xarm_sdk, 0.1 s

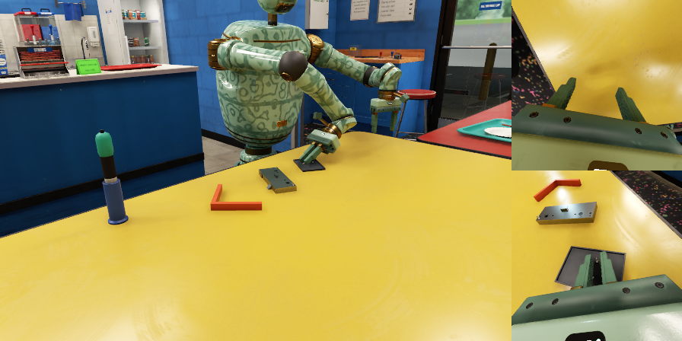R 434 -162 18, -12 -83 -54, -99 14 0, 15. L 478 253 59, -1 0 -100, -42 -91 0, 74. Base. Camera 1205 -1037 411, -72 61 -35, 65 76 -3
right.set_servo_cartesian([433.7, -161.8, 17.9, 179.6, -57.2, -97.8])
right.set_gripper_position(114)
left.set_servo_cartesian([478.4, 252.6, 59.0, -180.0, 0.6, -24.8])
left.set_gripper_position(570)
base.move(0.0, 0.0, 0.0)

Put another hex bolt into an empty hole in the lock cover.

right.set_servo_cartesian([434.2, -161.7, 17.5, 180.1, -56.8, -98.1])
right.set_gripper_position(91)
base.move(0.0, 0.2, 0.0)
